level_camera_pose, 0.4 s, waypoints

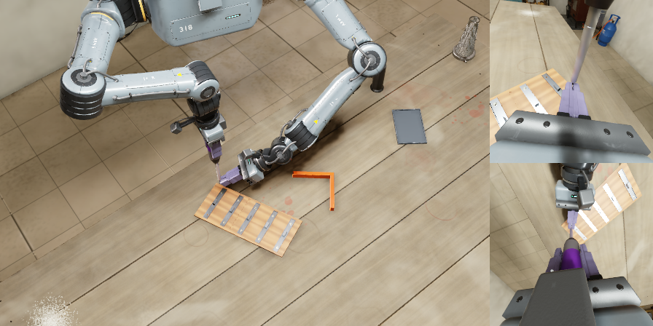R -181 1313 989, 1 100 1, 46 0 -89, 34. L -166 1489 993, -87 47 -18, -20 0 98, 1. Base. Camera 1563, -6 81 58, 100 7 0
R455828497501600501546500411034 L459872498413547482480500598001 B500500500

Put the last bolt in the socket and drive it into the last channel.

R455828497501600501595500469000 L459872498413546482480500598000
